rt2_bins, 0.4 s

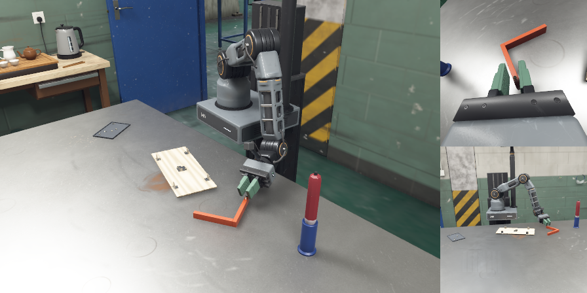R 351 455 808, 88 33 -35, 33 -94 -6, 20. Base. Camera 964 1217 1477, -50 -73 -47, -82 57 -2

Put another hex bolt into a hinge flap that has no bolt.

0 133 130 130 92 211 123 200 128 128 128
